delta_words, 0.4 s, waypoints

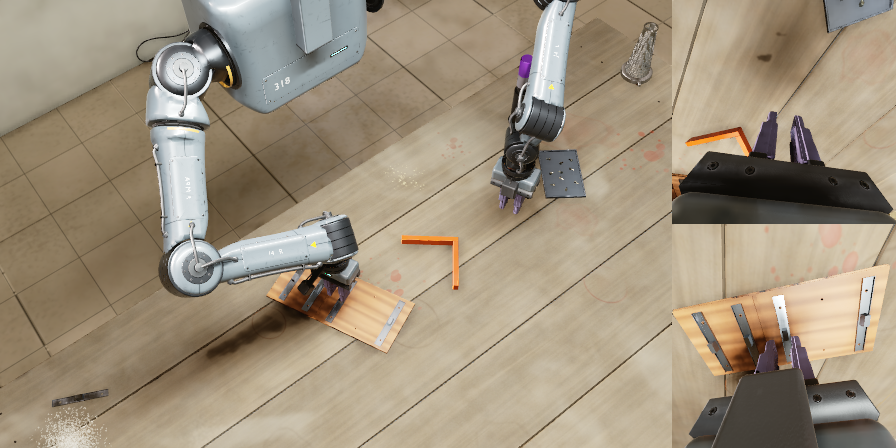R -99 1509 890, 1 100 0, 87 0 -50, 22. L 296 1460 1074, 0 100 0, 87 0 -49, 22. Base. Camera 1563, -6 81 58, 100 7 0

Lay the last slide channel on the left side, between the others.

R left 69 up 16 near 27 cw 6 tipleft 1 open 23 L right 0 tipaway 0 B500500500
